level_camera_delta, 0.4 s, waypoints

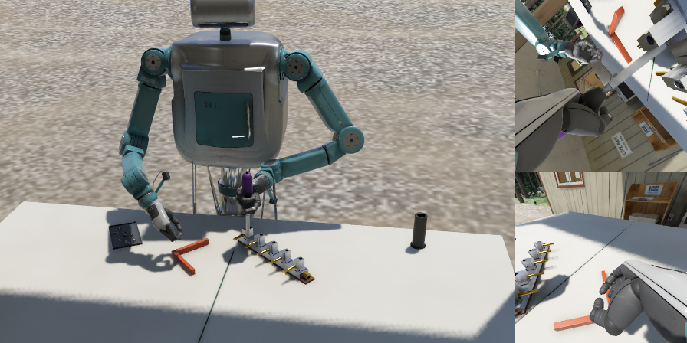R -258 1004 1645, 61 76 22, 10 20 -97, 2, tips 17 34 106, 18 59 108, 6 44 74. L -32 906 1628, 21 8 -97, 97 9 22, 0, tips 35 -64 103, 20 -37 68, 6 -37 67. Base. Camera 1841, -1 43 90, 100 2 0

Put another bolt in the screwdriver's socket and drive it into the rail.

R500500500500500500501t500500500i500500500m500500500 L499501498501500500500t499498499i502492490m500490491
